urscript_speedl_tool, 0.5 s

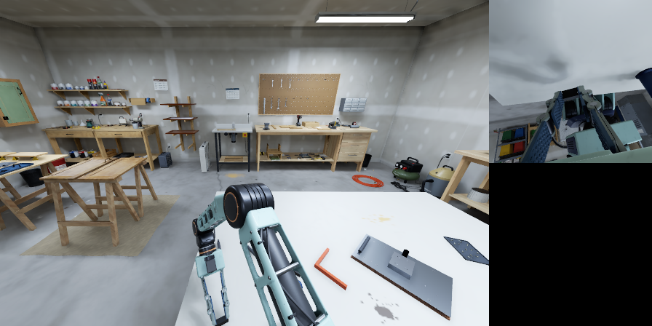R -83 664 317, 28 71 -64, 92 -2 38, 31. Base. Camera 719, 0 37 93, 100 0 0

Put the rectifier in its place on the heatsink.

speedl(in_tool([-0.079, 0.159, -0.048, -0.12, 0.21, 0.31]), a=5)
rq_move(214)
set_base([0.000, 0.000, 0.000])
